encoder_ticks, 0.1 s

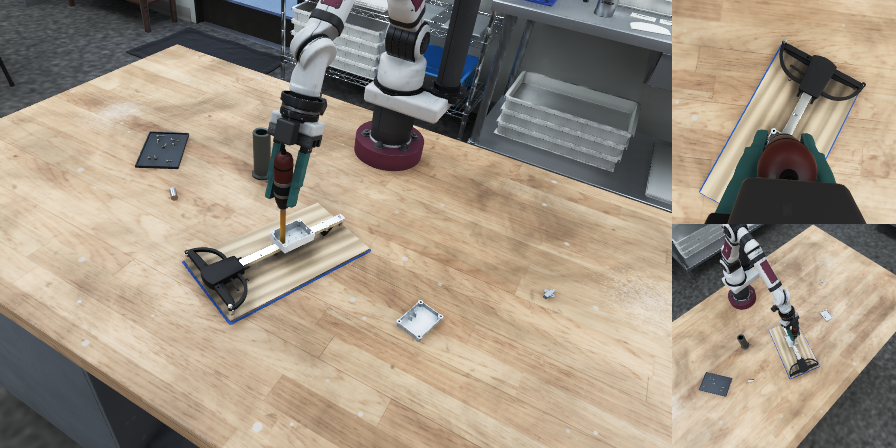R joints 1 25 109 -5 30 -12, 463 -7 913, 36 1 -93, 3 -100 0, 32. Camera 1030 378 1448, -68 -33 -66, -50 86 8
2064,2329,3284,1989,2389,1907,32

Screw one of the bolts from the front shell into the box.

2065,2332,3285,1996,2385,1896,1
